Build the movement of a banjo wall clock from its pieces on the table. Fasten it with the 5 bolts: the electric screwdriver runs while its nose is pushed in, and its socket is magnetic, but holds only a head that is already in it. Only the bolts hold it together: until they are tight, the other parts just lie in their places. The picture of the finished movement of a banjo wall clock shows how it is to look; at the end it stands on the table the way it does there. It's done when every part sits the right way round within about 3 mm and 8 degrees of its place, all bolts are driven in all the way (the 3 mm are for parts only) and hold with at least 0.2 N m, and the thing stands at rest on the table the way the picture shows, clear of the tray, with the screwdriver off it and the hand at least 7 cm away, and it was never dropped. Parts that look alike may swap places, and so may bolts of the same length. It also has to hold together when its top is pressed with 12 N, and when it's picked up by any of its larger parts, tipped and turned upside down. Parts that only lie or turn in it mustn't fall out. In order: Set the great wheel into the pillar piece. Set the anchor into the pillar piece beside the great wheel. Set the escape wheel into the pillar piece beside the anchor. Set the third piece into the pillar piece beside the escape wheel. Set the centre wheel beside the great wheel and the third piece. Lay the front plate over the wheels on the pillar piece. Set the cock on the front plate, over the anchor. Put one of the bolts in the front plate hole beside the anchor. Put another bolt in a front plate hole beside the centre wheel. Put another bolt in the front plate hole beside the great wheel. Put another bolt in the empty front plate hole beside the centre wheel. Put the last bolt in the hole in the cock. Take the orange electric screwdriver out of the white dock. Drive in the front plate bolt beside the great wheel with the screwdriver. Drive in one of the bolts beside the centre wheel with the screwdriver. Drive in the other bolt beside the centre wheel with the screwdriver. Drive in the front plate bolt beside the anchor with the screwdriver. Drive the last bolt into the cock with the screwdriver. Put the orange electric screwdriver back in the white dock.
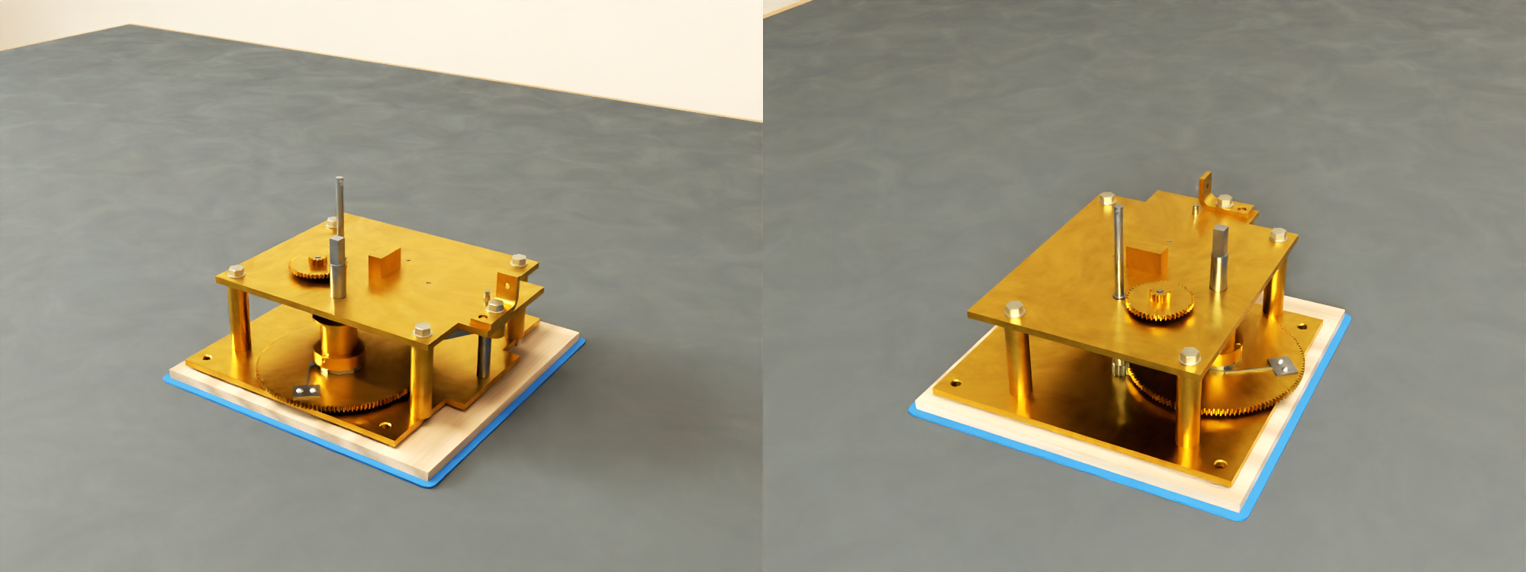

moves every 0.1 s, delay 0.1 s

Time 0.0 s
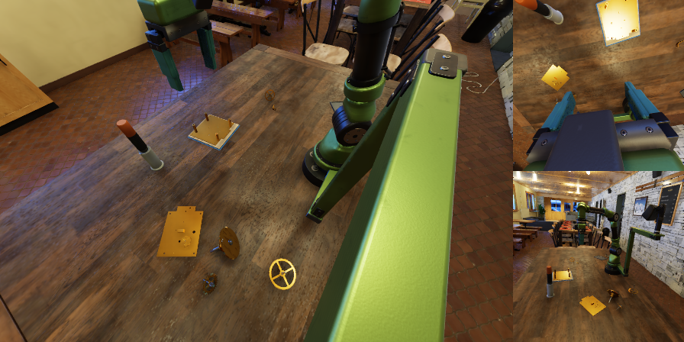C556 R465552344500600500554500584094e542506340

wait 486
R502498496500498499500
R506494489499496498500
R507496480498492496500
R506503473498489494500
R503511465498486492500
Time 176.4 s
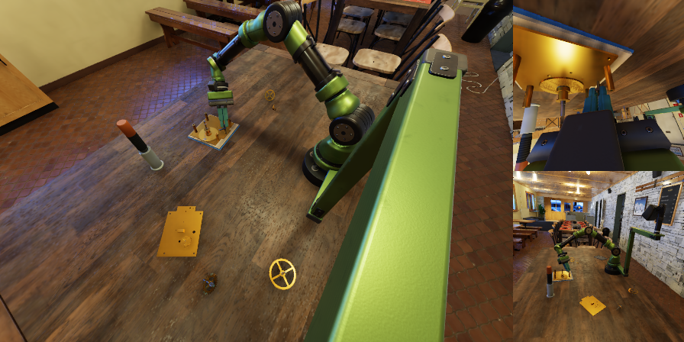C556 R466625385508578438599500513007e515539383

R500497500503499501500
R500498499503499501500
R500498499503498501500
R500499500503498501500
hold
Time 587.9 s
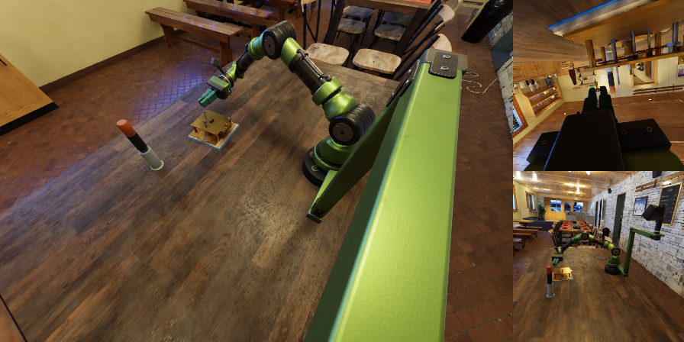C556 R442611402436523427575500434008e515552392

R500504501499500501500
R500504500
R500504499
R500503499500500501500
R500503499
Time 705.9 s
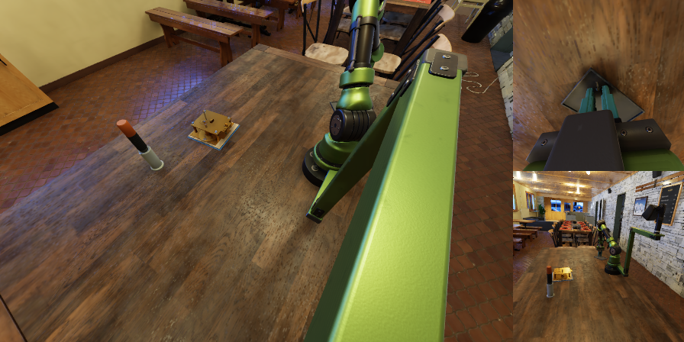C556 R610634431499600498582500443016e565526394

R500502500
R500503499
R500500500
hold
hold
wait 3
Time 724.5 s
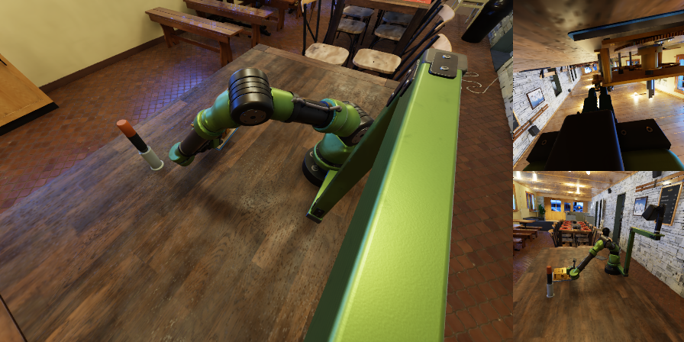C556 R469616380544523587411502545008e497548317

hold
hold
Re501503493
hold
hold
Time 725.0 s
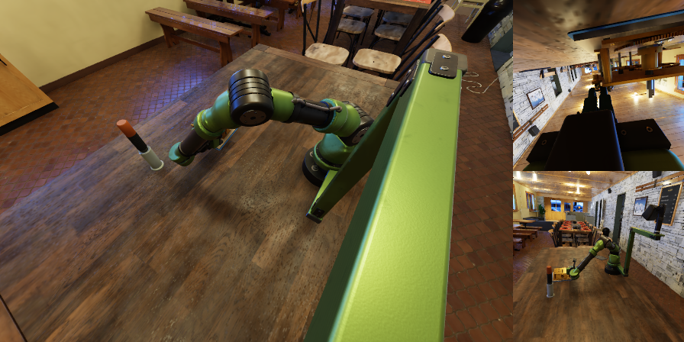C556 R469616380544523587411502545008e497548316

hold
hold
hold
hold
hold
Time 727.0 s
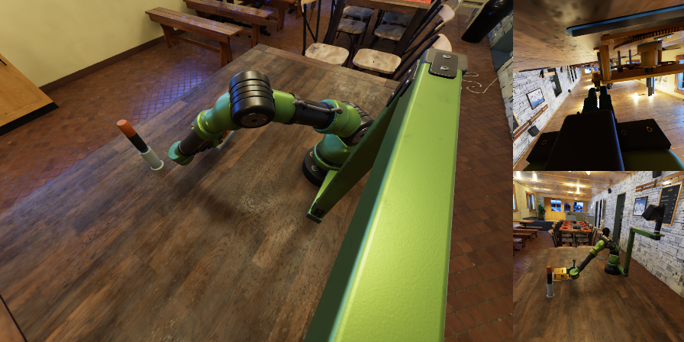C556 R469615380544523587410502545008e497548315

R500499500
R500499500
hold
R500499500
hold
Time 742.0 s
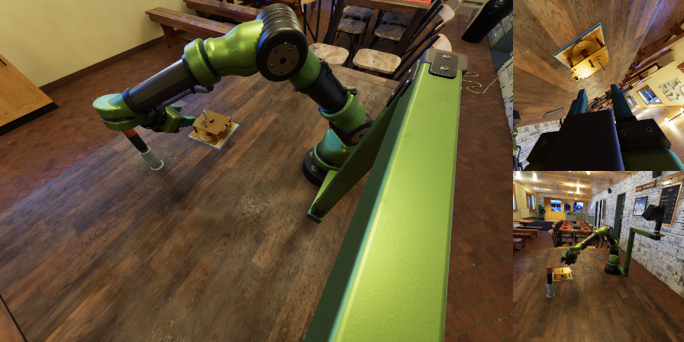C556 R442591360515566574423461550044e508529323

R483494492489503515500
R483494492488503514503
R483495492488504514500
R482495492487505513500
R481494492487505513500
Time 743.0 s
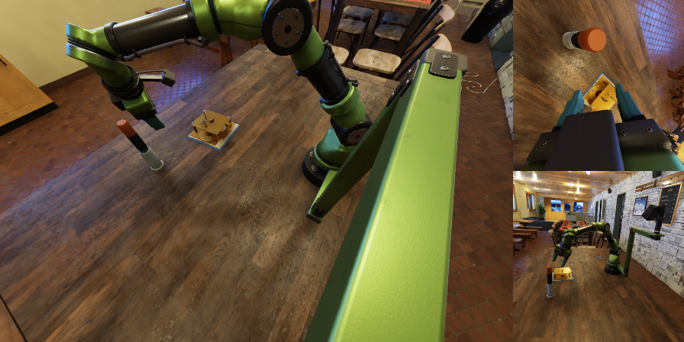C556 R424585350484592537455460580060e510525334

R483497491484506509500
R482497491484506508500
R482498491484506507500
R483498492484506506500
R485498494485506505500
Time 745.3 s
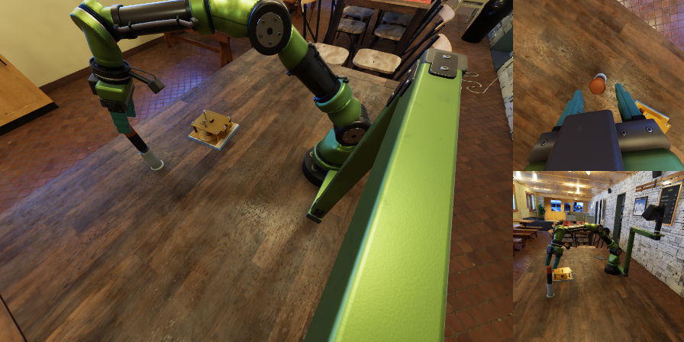C556 R408586343466594493479500598060e505531345

R492523498
R492523498
R493519499
R495514499
R497509499
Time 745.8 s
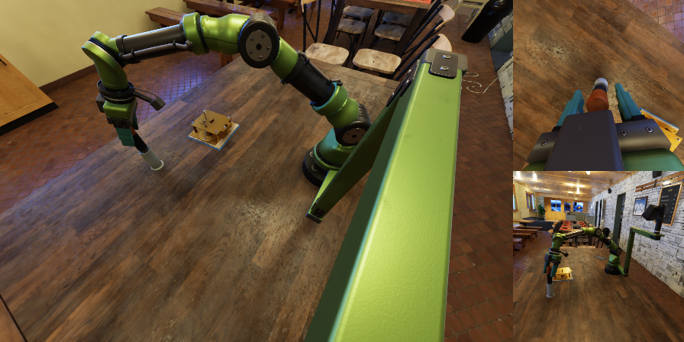C556 R404597342467594493479500598060e500536345

R498505499
hold
R500502500
R500502500
R499502500
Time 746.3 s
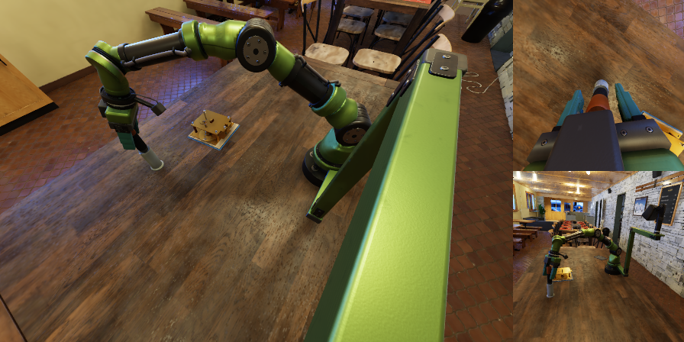C556 R403600342466594493479500598060e499538345

R499502500
R500501500500500500460
R500500500500500500460
R500500500500500500460
hold
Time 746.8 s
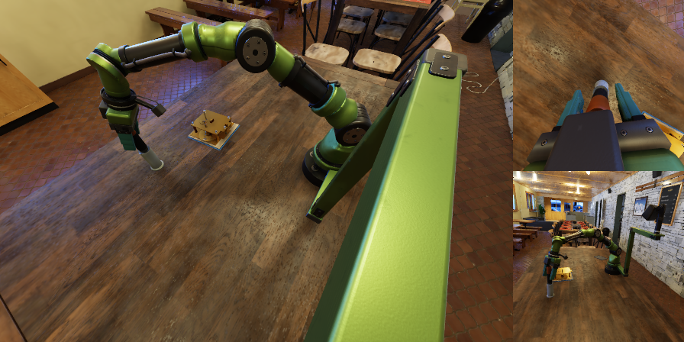C556 R402600342466594493479500598060e499538345

R500500500500500500460
R500500500500500500466
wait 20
R500499500
R500494500
R500487500
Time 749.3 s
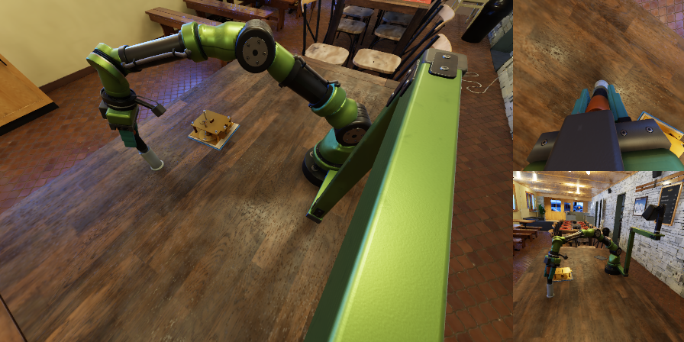C556 R402600342467594493479500598034e499538345

R500478500
R499472500
R500466500
R501464500
R501463500
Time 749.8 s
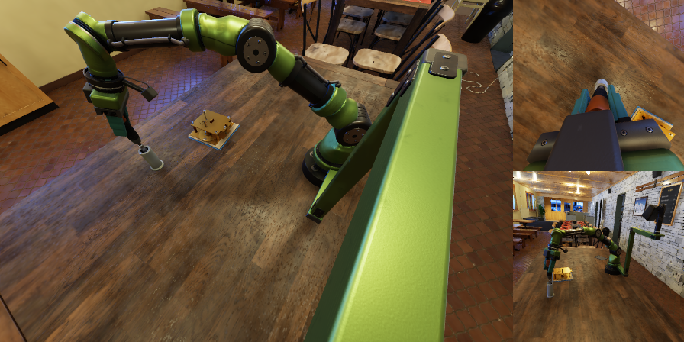C556 R402589342467594493479500598034e499538344

R503465502
R514472511500498500500
R526479521500496500500
R535486527500495499500
R540492528500494499500
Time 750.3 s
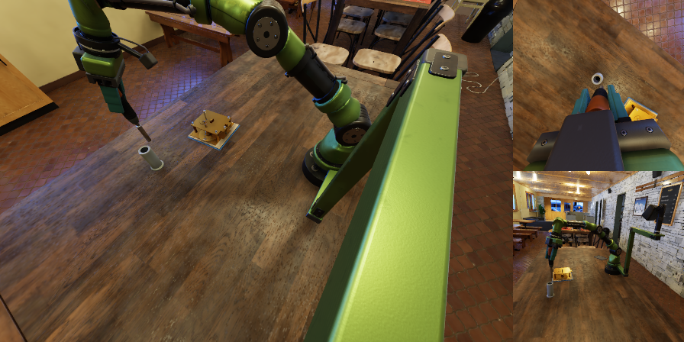C556 R410572348467594492475500597034e504531346

R543496528501494499500
R544497528501494499500
R545499526500494499500
R546501524500494499500
R546503520500494499500
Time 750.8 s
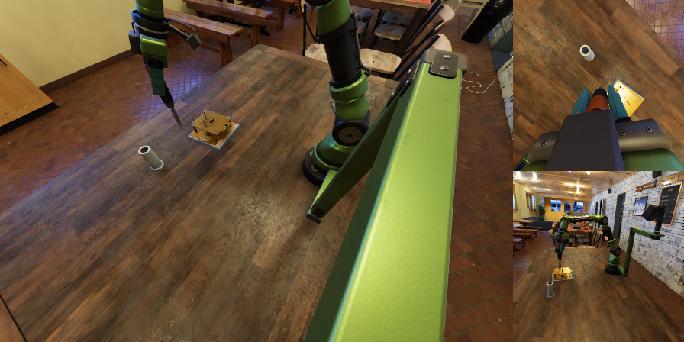C556 R433571363468594489465499593034e525515352

R544503517500494500500
R540504514500495500500
R535506512500495500500
R525507508
R516506505500498499500
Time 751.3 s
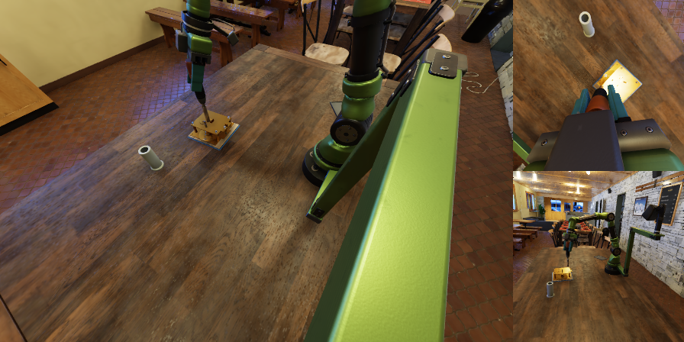C556 R455574370469594486455499589034e543507350

R508503502
hold
hold
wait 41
R500500500
R499506499499500500500
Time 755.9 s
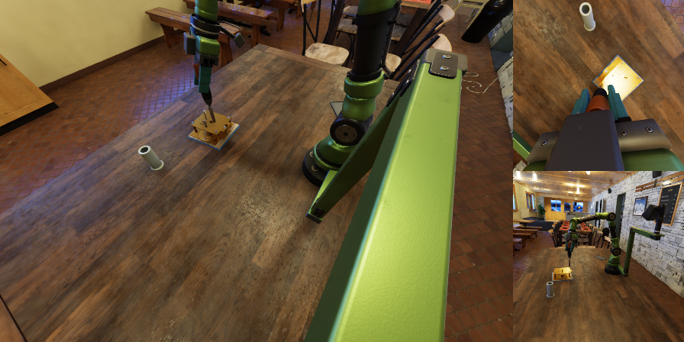C556 R458575371470594485454500589034e545506350

R498515499
R499518499
R500517500
R500512501
R500506501
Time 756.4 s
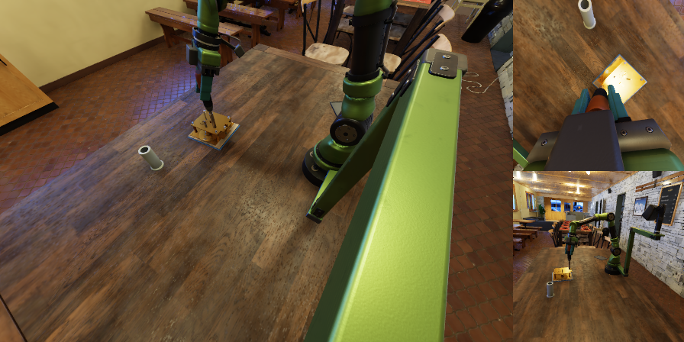C556 R457582371470594484454500589034e543507351

hold
R500500500
R500501500
hold
R501500500
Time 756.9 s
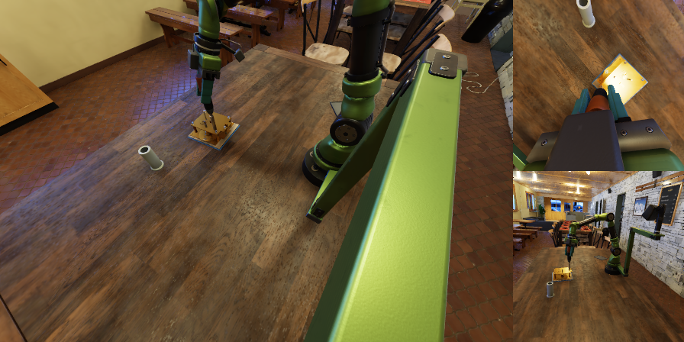C556 R457584371470594484454500589034e543507351

hold
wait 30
R500500500
R500502500
R500503500
R500503500
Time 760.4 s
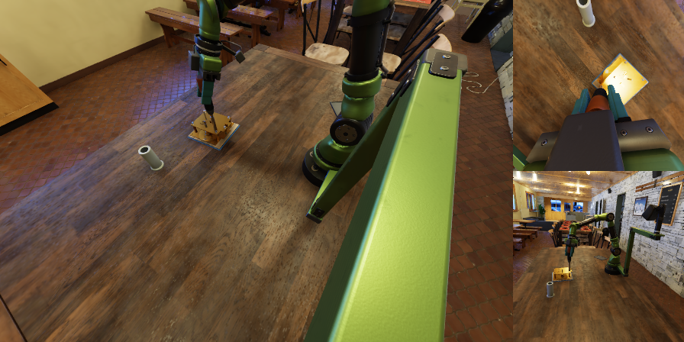C556 R457585371470594484454500589034e543507351

R500503500
R500503500
R500502500
R500502500
R500502500
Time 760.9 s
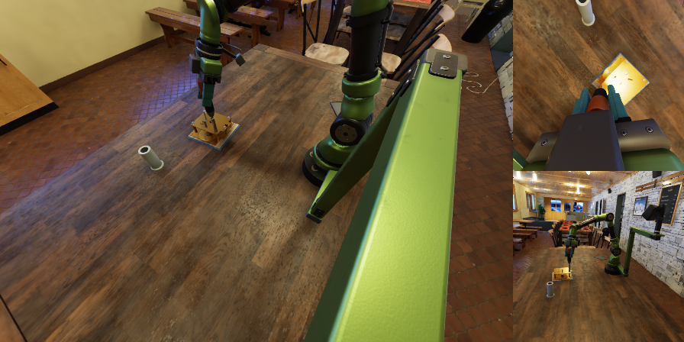C556 R457586371470594484454500589034e542508352

R500503500
R500499500
hold
hold
hold
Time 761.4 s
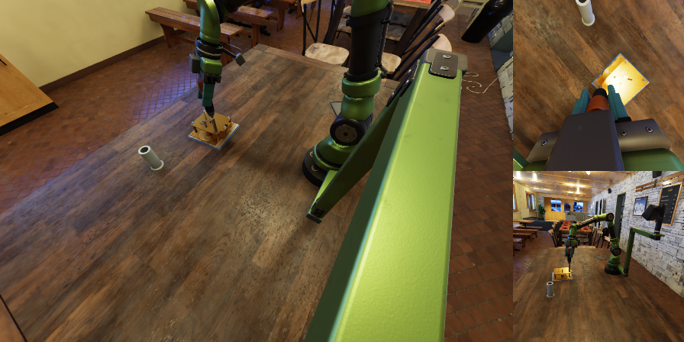C556 R457586371470594484454500589034e542508352

hold
hold
hold
hold
hold
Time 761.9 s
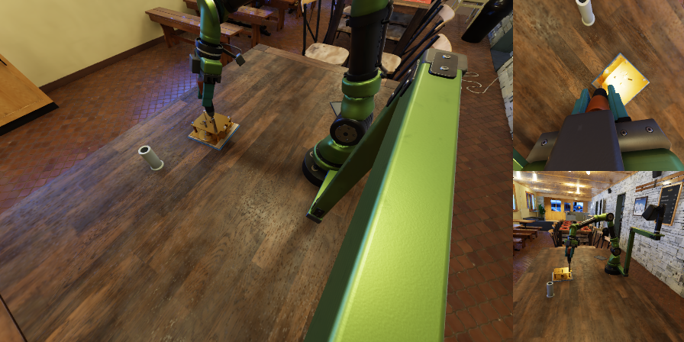C556 R457586371470594484454500589034e542508352

hold
hold
hold
hold
hold
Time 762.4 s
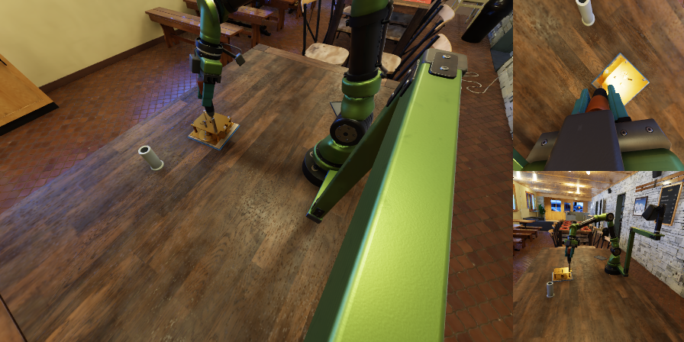C556 R457586371470594484454500589034e542508352

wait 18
R500500500
R500503500
R500505500
R500507500
R500507500
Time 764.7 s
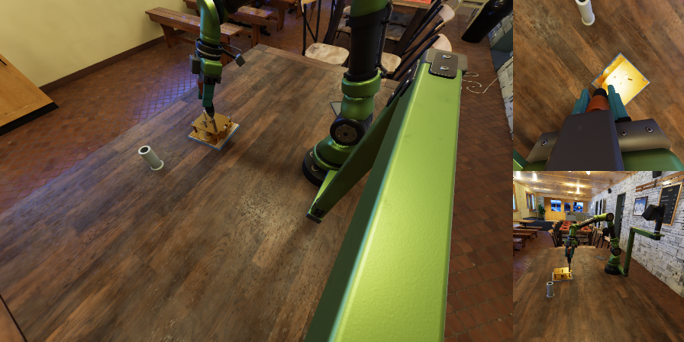C556 R457587371470594484454501589034e542508352

hold
R500505499
hold
R500505500
R500506500
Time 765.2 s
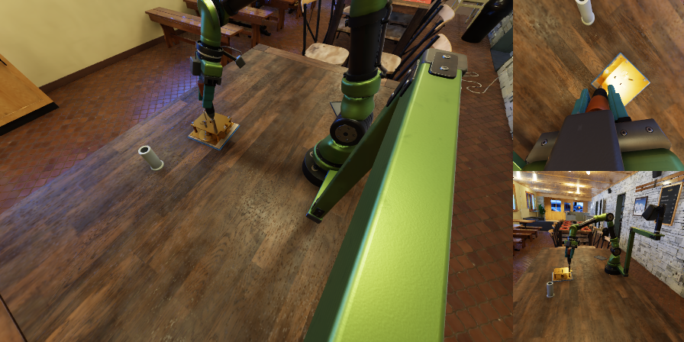C556 R457588371470594484454500589034e542508352

hold
R501506500
hold
hold
hold
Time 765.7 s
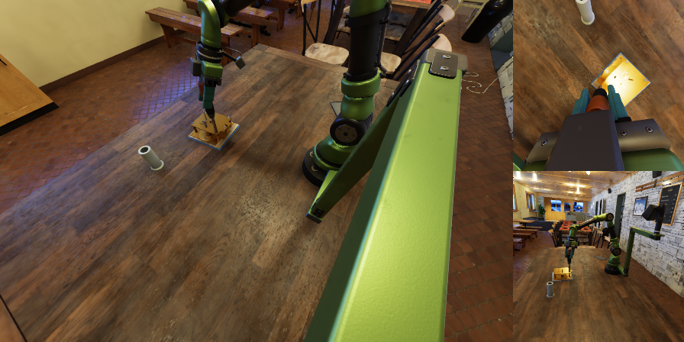C556 R457589371470594484454500589034e542508352

R500506500
hold
hold
hold
R501506500
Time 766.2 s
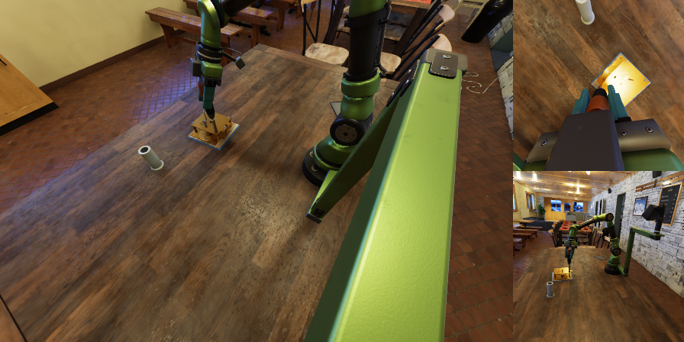C556 R457589371470594484454501589034e542508352

hold
hold
R500506500
R500507500
hold
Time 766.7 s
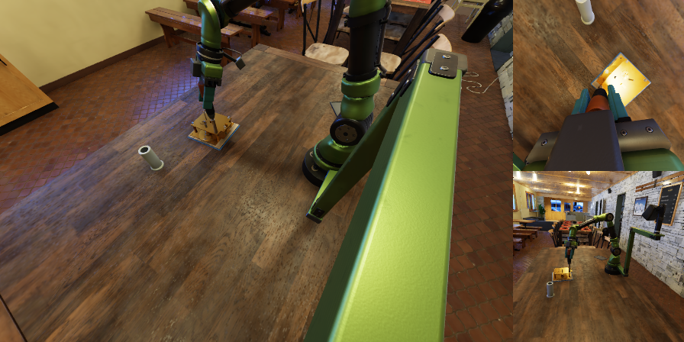C556 R457589371470594484454501589034e542508352

hold
hold
hold
hold
R501507499
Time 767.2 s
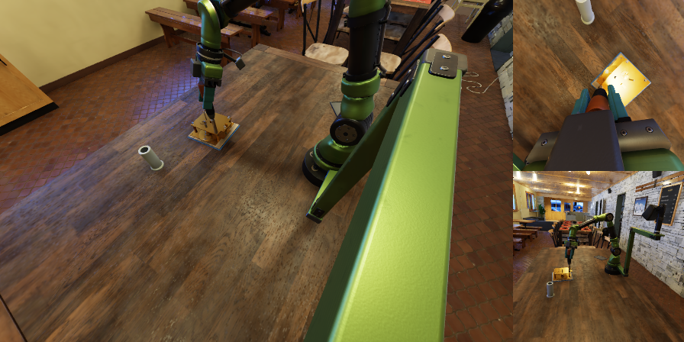C556 R457589371470594484454501589034e541508352

hold
hold
R500507500
hold
hold
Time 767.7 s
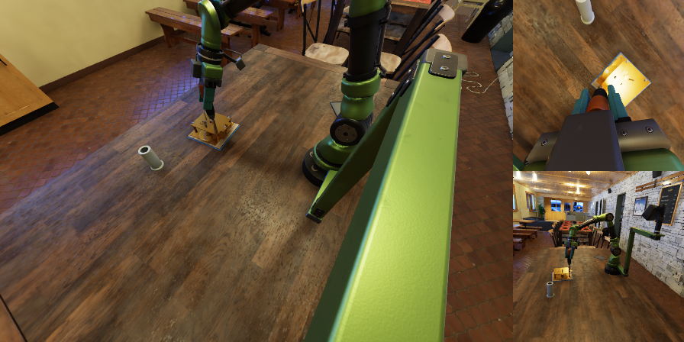C556 R457589371470594484454500589034e542508352

hold
hold
hold
hold
R501507499
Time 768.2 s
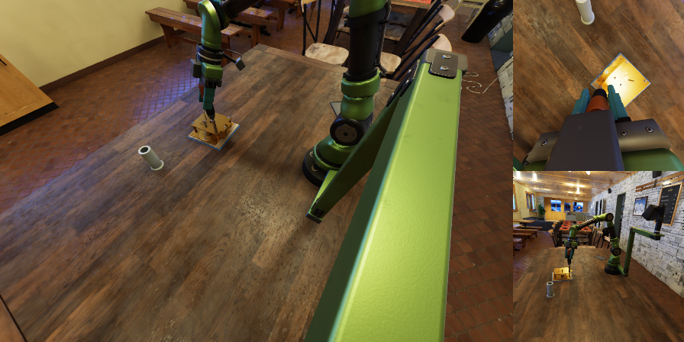C556 R457590371470594484454500589034e542508352

hold
hold
hold
hold
hold
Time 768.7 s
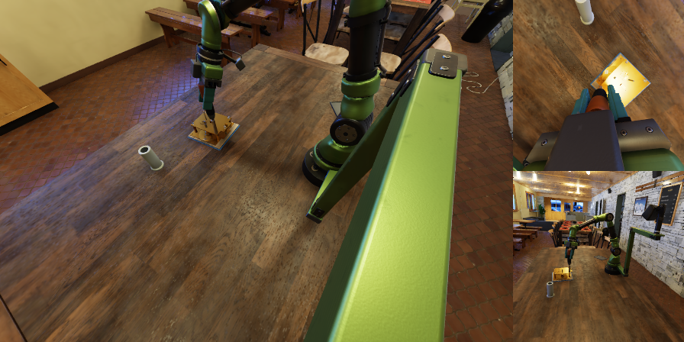C556 R457590371470594485454500589034e542508352

hold
hold
hold
hold
hold
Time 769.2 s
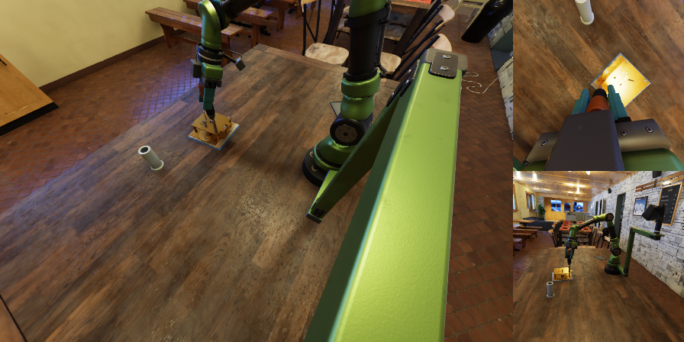C556 R457590371470594485454500589034e542508352

hold
hold
hold
hold
hold
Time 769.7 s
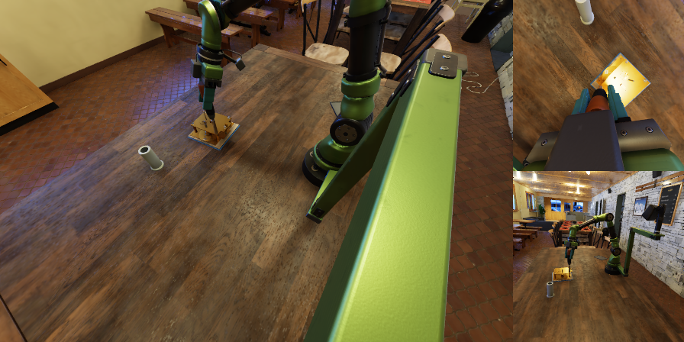C556 R457590371470594485454500589034e542508352

hold
hold
hold
hold
hold
